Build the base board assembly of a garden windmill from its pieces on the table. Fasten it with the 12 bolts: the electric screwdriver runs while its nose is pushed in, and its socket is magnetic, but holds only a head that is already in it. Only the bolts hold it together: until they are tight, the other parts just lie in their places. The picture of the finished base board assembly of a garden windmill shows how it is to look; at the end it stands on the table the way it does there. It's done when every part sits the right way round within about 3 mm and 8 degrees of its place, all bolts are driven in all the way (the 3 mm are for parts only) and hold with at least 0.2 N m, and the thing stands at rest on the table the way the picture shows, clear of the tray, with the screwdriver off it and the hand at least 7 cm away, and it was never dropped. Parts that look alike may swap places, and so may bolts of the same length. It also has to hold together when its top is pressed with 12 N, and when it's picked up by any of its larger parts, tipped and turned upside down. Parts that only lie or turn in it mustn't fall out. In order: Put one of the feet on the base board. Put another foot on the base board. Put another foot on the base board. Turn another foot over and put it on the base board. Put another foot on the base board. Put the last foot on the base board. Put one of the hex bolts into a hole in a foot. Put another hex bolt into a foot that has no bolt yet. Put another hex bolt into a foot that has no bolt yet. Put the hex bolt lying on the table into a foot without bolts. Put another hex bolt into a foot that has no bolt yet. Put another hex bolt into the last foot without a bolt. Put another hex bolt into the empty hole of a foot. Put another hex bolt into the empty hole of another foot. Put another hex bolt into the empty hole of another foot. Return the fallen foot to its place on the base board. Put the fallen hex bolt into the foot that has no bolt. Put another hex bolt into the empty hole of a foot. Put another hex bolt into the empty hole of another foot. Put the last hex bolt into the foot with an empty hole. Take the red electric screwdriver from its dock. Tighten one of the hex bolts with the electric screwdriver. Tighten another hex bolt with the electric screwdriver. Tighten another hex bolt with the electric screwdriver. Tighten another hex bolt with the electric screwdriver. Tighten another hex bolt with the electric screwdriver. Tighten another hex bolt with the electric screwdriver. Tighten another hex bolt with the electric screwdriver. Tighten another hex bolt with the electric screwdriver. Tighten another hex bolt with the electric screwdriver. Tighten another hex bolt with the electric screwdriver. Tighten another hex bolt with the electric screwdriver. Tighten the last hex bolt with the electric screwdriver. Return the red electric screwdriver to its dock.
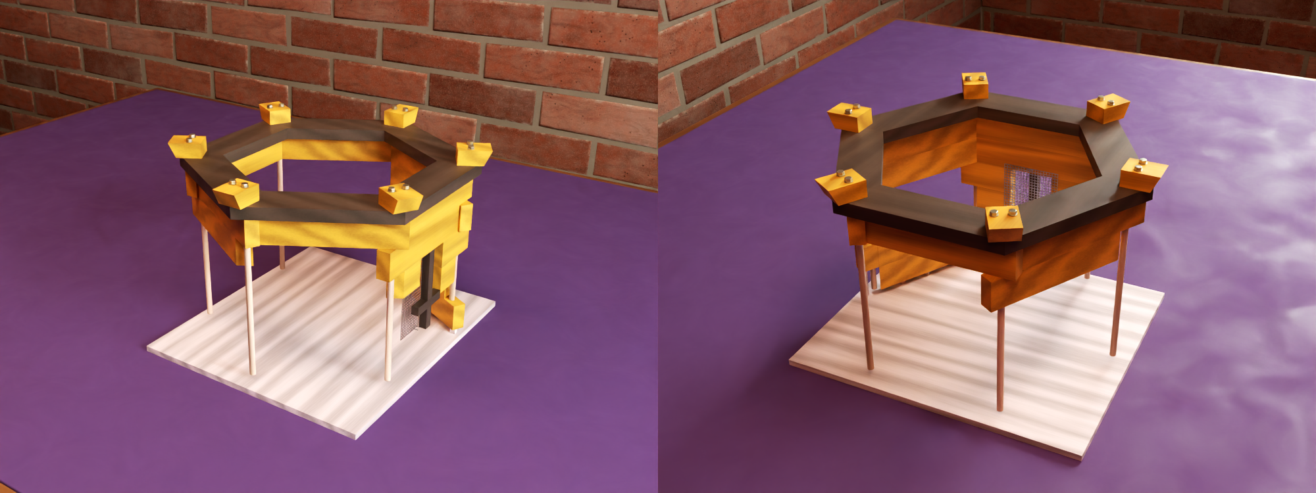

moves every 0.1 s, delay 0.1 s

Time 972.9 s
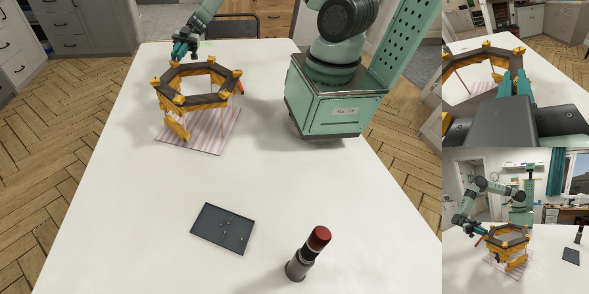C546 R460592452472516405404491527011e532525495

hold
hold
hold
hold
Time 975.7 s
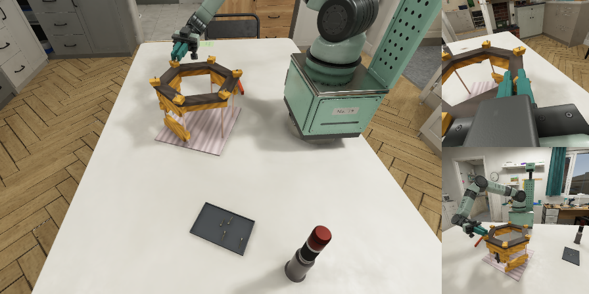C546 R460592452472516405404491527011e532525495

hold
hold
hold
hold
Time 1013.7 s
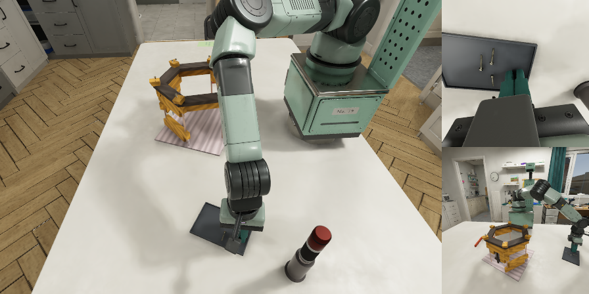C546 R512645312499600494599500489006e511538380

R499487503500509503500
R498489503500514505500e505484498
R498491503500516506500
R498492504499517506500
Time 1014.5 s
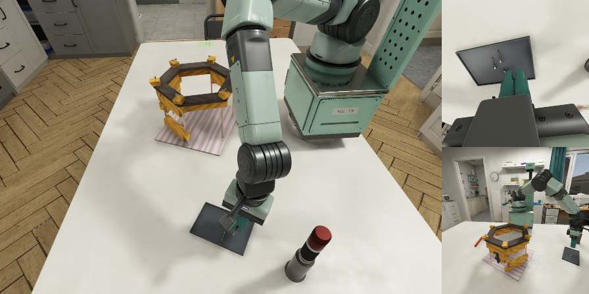C546 R510636315484599496587512452006e516523378

R498492506497517507500
R498493506497517506500
R497492506497517506500
R497492506497517506500e508490497
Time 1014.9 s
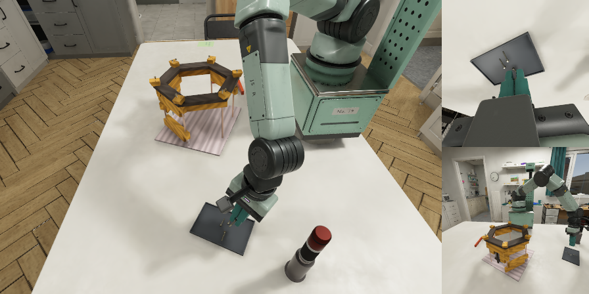C546 R509632317474597497570517431006e521517375

R497492506496517507500
R497492507496516507500
R497492507496516506500
R496492508495517506500
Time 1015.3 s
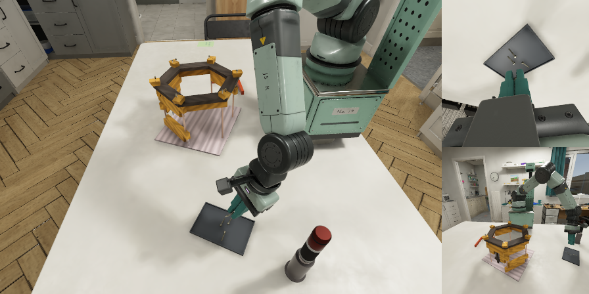C546 R508629320464593500549519415006e525512374

R496492508495517507500
R496492508495516507500
R497493508495515506500
R497493509494516507500
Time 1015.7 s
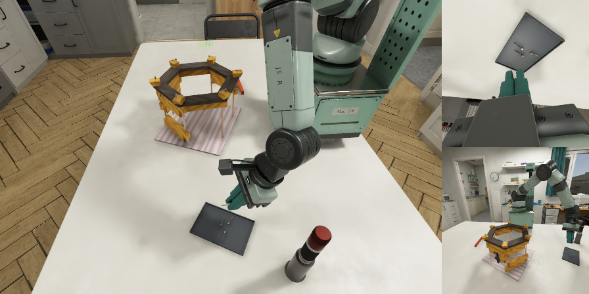C546 R506625324456590503524515404006e529508372

R497492509494516507500
R497491509493516507500e505495500
R496492509493516507500
R496492509493515507500
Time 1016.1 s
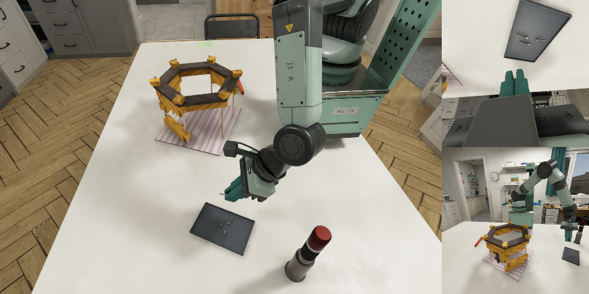C546 R505622328448585507499507400006e532505371

R496492508493515507500
R496492509493515507500
R496493509493515507500
R496492509492515508500
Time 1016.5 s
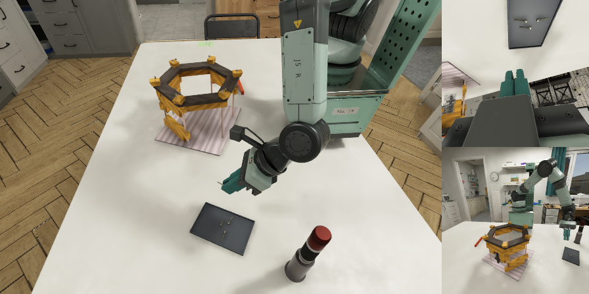C546 R503618332441580511476495403006e535503371

R497492509492514508500
R496491510492514508500
R496492510492514508500
R496492510491514508500
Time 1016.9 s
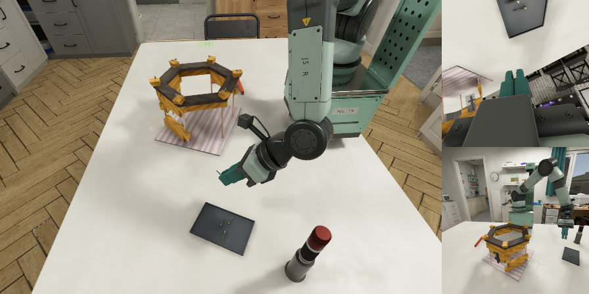C546 R502615336435574515457480412006e537502370

R495492510491514508500
R496492510491514508500
R497492510491513508500
R496492510491513508500
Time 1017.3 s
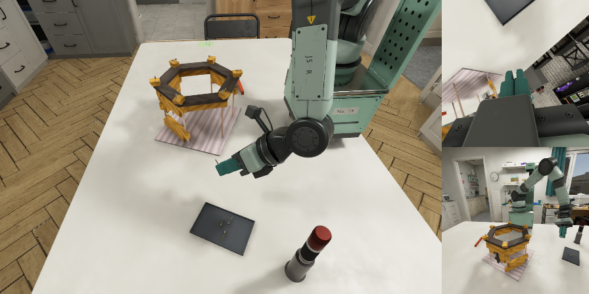C546 R500611340430568520443462427006e539501369

R495492510491513509500
R495493510490513509500
R495493511490512509500
R495492512490512509500
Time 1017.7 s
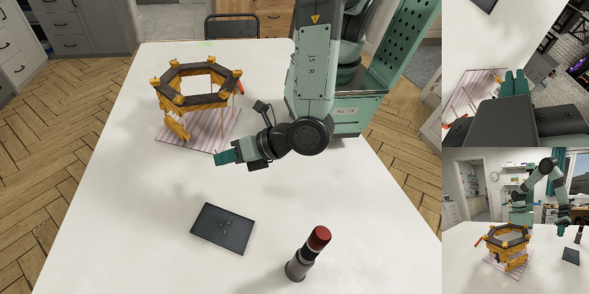C546 R498607346425561526436443449006e541500369

R495491512490513509500e499499502
R495492511490512509500
R495492511490512509500
R496492510491511509500
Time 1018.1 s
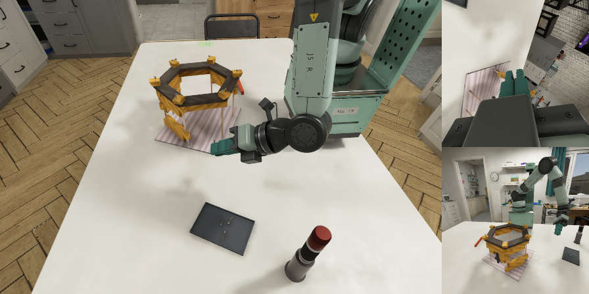C546 R496604350423555531437429468006e541499369

R496493509492510508500
R497495507493508507500
R497496506494506506500
R498498504497503503500
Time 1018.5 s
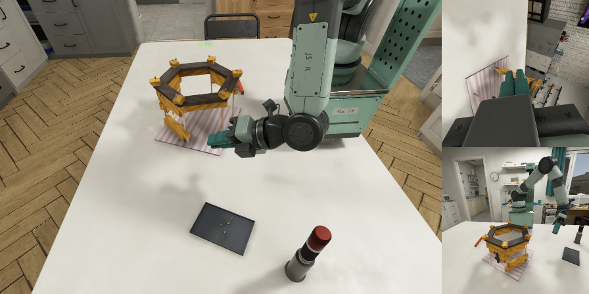C546 R494601354421549536444418489006e541499369

R499499501
hold
hold
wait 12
R500500500499500500500
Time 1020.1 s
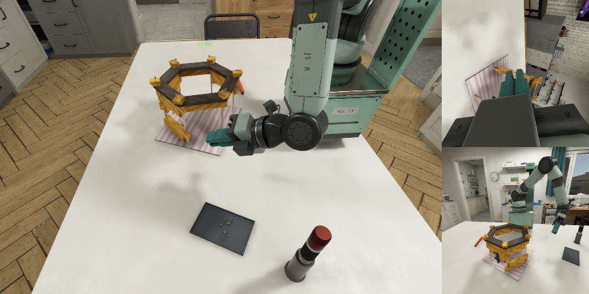C546 R493601355421549537445417491006e541499369

R499498503497503503500
R498496506495506505500
R496495508492508507500
R495494509490509509500
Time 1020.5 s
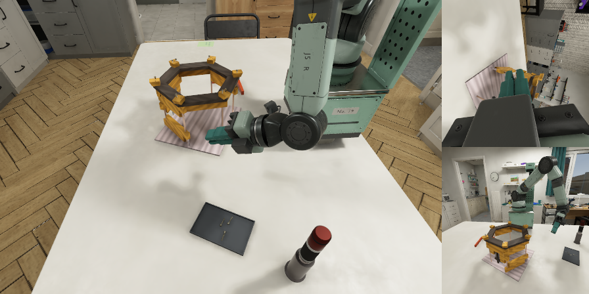C546 R493600357420547539449414499006e541499369

R494493511490510510500
R494492511490510511500
R494492511490510511500
R494492512490510511500
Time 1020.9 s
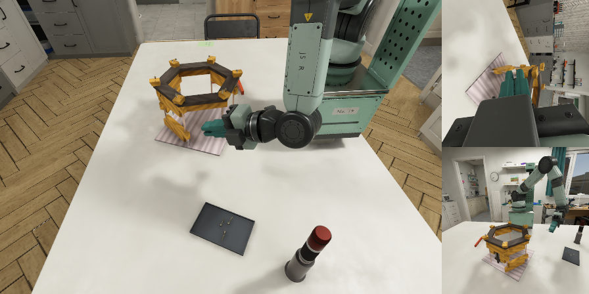C546 R490596361420540544465408519006e541499369

R493492513489510511500
R493492512489510511500
R493492512489509511500
R492493512490509511500
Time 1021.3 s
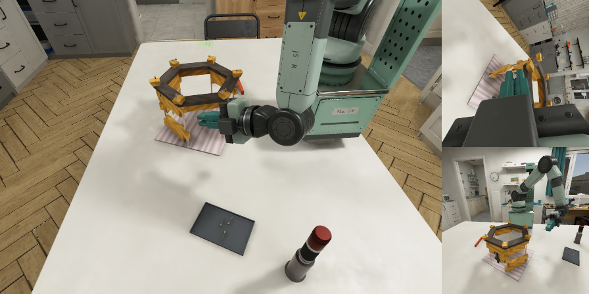C546 R487593367421534551485409539006e541498370

R493492512490509511500
R493492512489509512500
R493492512489509512500
R492493512490509512500
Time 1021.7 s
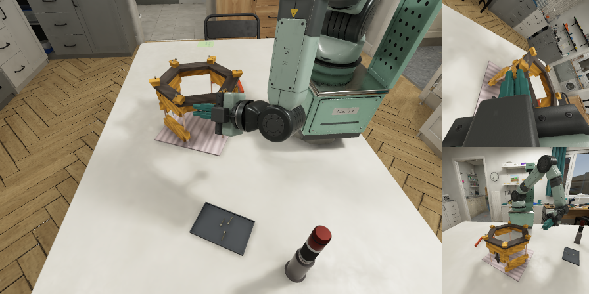C546 R484589372422529556508416553006e540498371

R492493513490509512500
R492493513489509512500
R492493513489509512500e494500506
R492494514490509512500
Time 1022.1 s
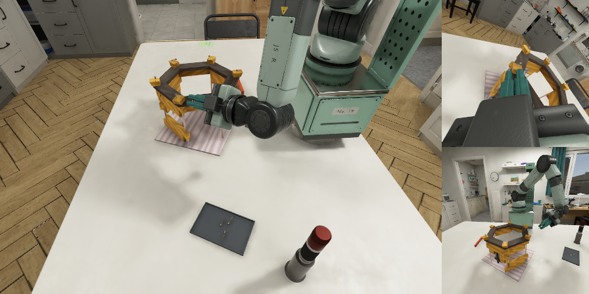C546 R481586378426524563530429563006e539498372

R492494514490508513500
R492494513490508513500
R492495513490509513500
R492495513490509513500
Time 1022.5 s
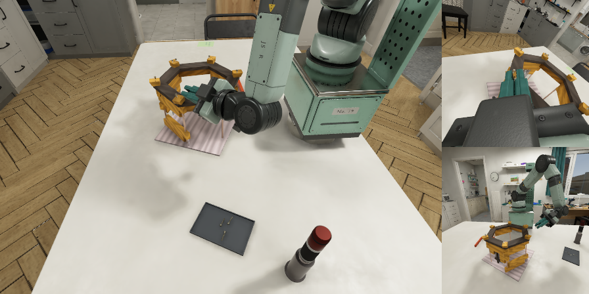C546 R477584384430520569551447567006e537498374

R493496512490508513500
R493497512491508512500
R493498512491509512500
R494499512491509513500
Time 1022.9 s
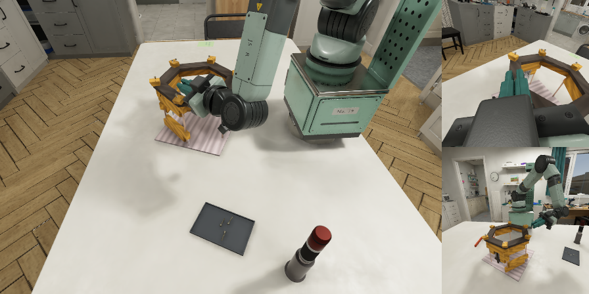C546 R474582389436517575569468566006e535499375

R495501511492508513500
R496503508492508511500
R497506506494506508500
R497509505496504506500
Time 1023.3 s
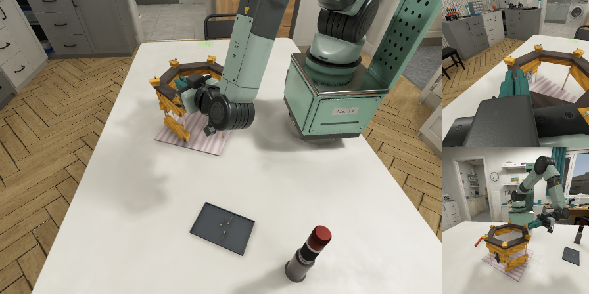C546 R472583394443516581580490559006e532502375

R498512503498503504500
R499512501499501501500
R500507500
hold
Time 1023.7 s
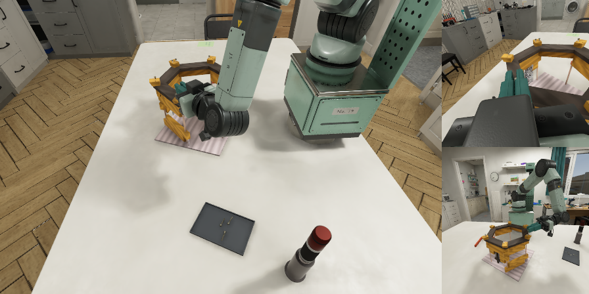C546 R471588395445516582583495556006e530506373

hold
R500500500
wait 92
R499501500
R499502500
R499502500
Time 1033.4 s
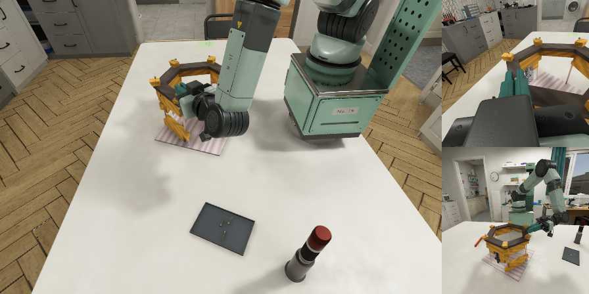C546 R471588395445516582582495556006e530506373

hold
R500501500
R500502500
hold
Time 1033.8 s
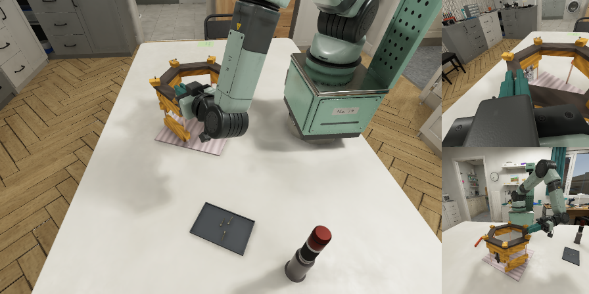C546 R471589395445516582582495556006e529507373

hold
R500501500
hold
R500501500
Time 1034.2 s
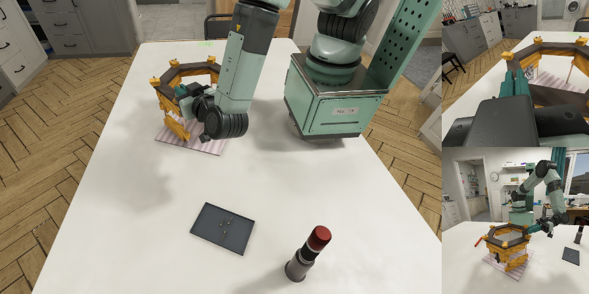C546 R471589395445516582582495556006e529507373

R500501500
R500502500
R499503500
R499503500
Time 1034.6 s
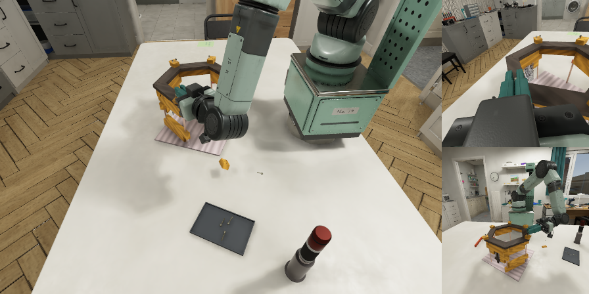C546 R471590395445516582582495556006e529508373

R500503500
R501503500
R500503500
R500502500
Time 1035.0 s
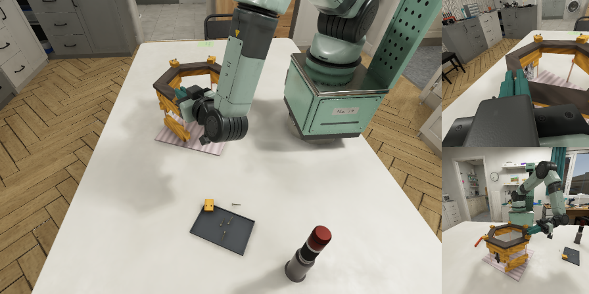C546 R471591395445516582582495556006e529509372

hold
hold
hold
hold
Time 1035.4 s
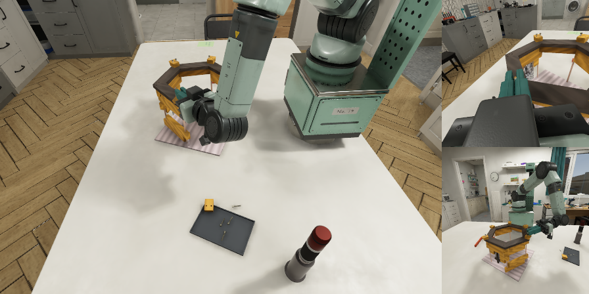C546 R471592395445516582582495556006e529509372

hold
hold
hold
hold
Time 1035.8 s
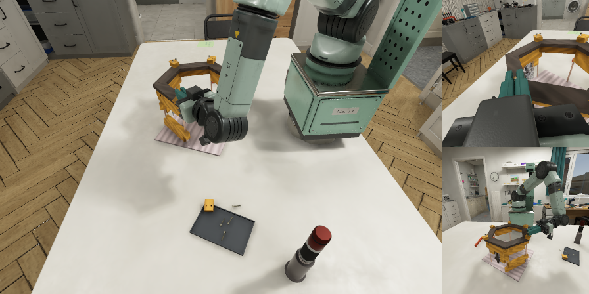C546 R471592395445516582582495556006e529509372

hold
R500500499500500500515
R500500499500500500505
R500500500
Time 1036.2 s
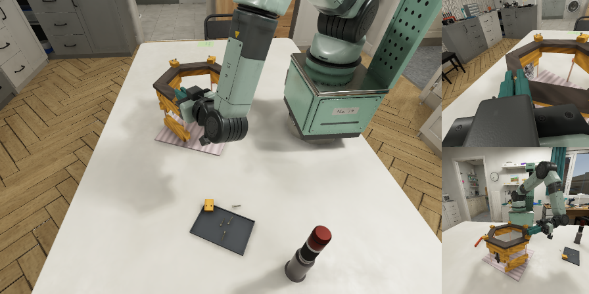C546 R471592395445516582582495556014e529509372

hold
hold
hold
hold
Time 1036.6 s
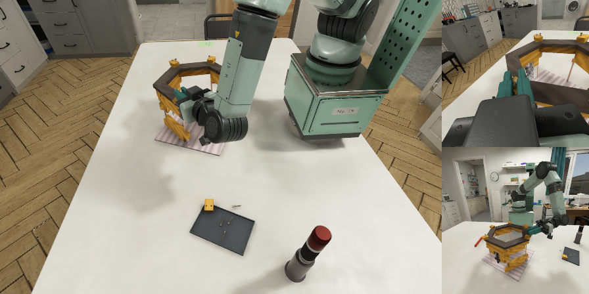C546 R471592395445516582582495556011e529509372

hold
hold
hold
hold
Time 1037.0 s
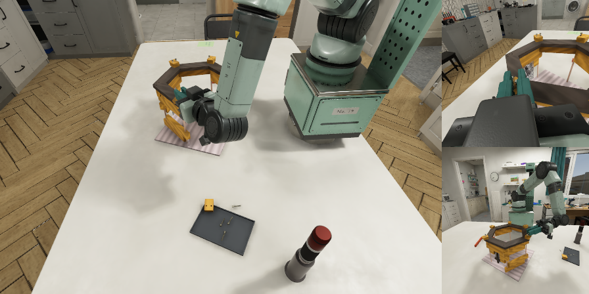C546 R471592395445516582582495556011e529509372

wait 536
R502498498
R504493494
R506488490498500500500
R507485488495501498500
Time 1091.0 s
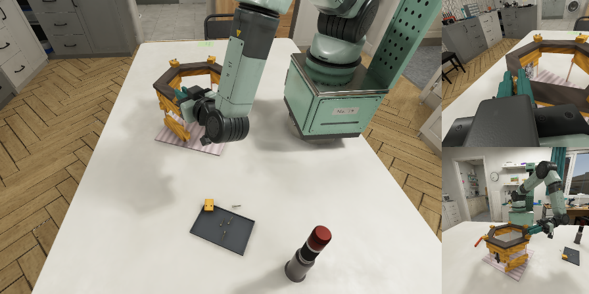C546 R472590394445516582582495556011e529508372

R508488486490502496500e506479512
R507493485486503495500
R506497484484503494500
R506499484484504494500
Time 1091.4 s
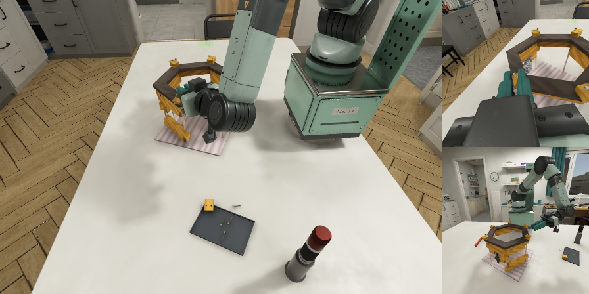C546 R475585387448530580584499555011e532500376

R505502483484504493527
R504504482484505493500
R503506480484505493500
R503508480484506493500
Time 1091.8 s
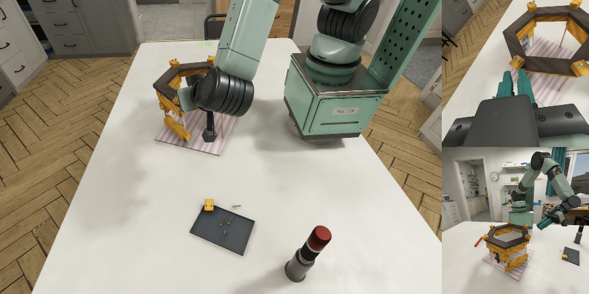C546 R477586380457553573587503549019e533494382

R503510479485506493500
R502511477485506493500
R502513475485507493500
R502515475485507493500e487509507
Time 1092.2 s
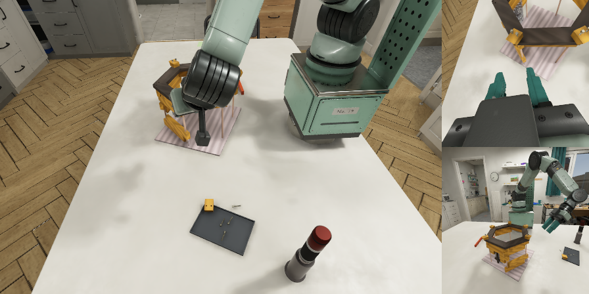C546 R478590370470573561592505540038e531494385

R504517474485507493500
R506520474485508493500
R508523474486508493500
R510523474486509494500
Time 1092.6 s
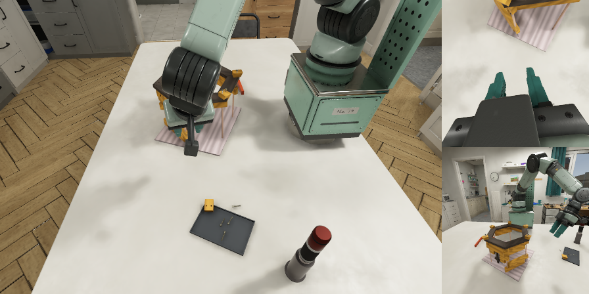C546 R480599357486589543596502526038e524500387

R513526474485509494500
R513528476485509494500
R514531476485509495500e487515505
R515534476485509497500
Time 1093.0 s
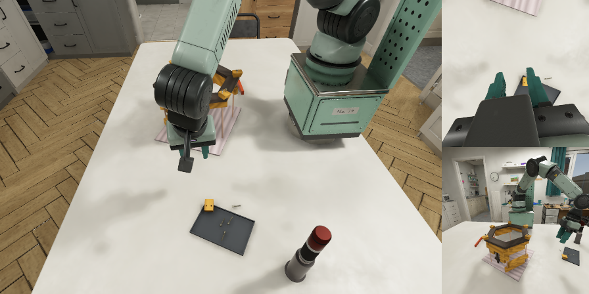C546 R485611345499597523599498513038e519506388

R514535478485508498500
R510532481486508499500
R508530484487507499500
R505525489489505500500
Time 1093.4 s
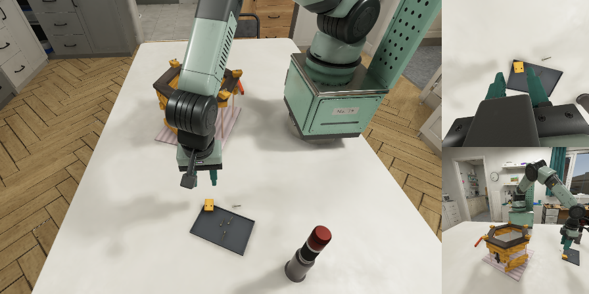C546 R490624337503600504600497502038e516511388

R503520494492503501500e499506496
R500514496
R500510497499501500500
hold
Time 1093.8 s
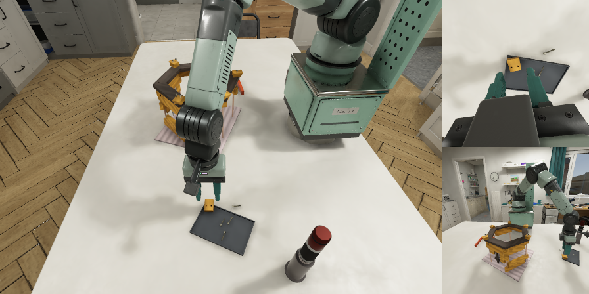C546 R492633333503600492600497497038e515514387

hold
hold
hold
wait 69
R501504500
